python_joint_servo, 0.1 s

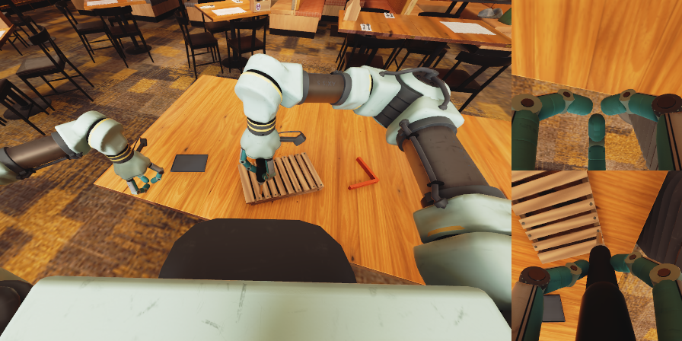R joints 92 15 -82 115 -126 120 90, 387 -2 213, 0 0 -100, -87 50 0, 21, tips 0 -17 146, 23 11 146, -12 7 145. L joints 73 71 -83 116 -131 101 -49, 403 381 90, 0 0 -100, 47 -88 0, 11, tips 0 14 132, 12 -7 132, -12 -7 132. Torso joints 338. Base. Camera 99 4 602, 58 1 -81, 2 -100 0
right.servo_j([1.600, 0.255, -1.436, 1.999, -2.202, 2.086, 1.566])
right.gripper.move(0.021)
right.move_thumb(0.000, -0.017, 0.146)
right.move_index(0.023, 0.011, 0.146)
right.move_middle(-0.012, 0.007, 0.145)
left.servo_j([1.273, 1.238, -1.450, 2.017, -2.278, 1.766, -0.847])
left.gripper.move(0.011)
left.move_thumb(0.000, 0.014, 0.132)
left.move_index(0.012, -0.007, 0.132)
left.move_middle(-0.012, -0.007, 0.132)
torso.move(0.338)
base.move(0.000, 0.000, 0.000)

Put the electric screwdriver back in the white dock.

right.servo_j([1.601, 0.254, -1.433, 1.996, -2.200, 2.086, 1.565])
right.gripper.move(0.006)
right.move_thumb(0.000, 0.003, 0.135)
right.move_index(-0.004, -0.005, 0.131)
right.move_middle(0.012, -0.005, 0.129)
left.servo_j([1.272, 1.240, -1.450, 2.016, -2.277, 1.763, -0.849])
left.move_thumb(0.000, 0.013, 0.132)
left.move_index(0.011, -0.007, 0.132)
left.move_middle(-0.011, -0.006, 0.133)
